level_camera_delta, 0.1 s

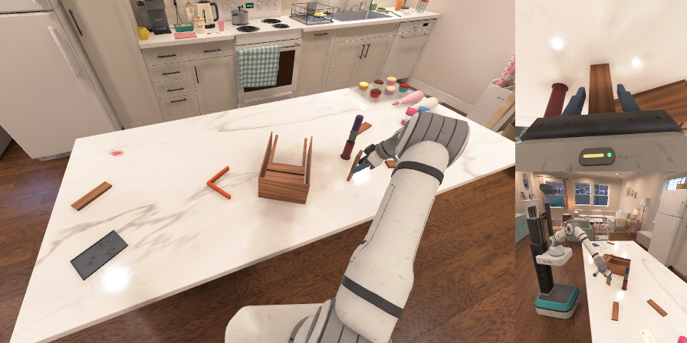R 421 647 689, -38 87 30, -62 0 -78, 57. Base. Head -2 45. Camera 730, 0 70 71, 100 0 0

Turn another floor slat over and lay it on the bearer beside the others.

R502504497512500516500
